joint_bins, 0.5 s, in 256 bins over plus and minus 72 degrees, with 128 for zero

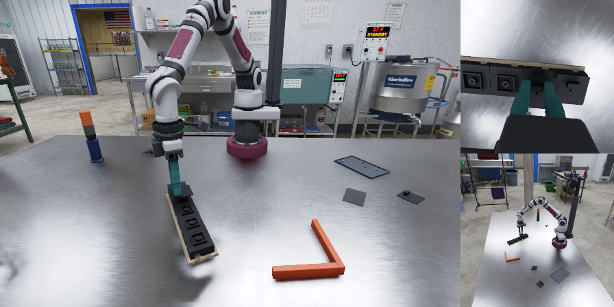R joints 23 44 91 -14 53 26, 409 -178 827, -1 0 -100, -89 -46 1, 17. Camera 896 -5 1137, -91 -7 -40, -7 100 -1

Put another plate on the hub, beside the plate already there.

128 129 128 128 127 128 39
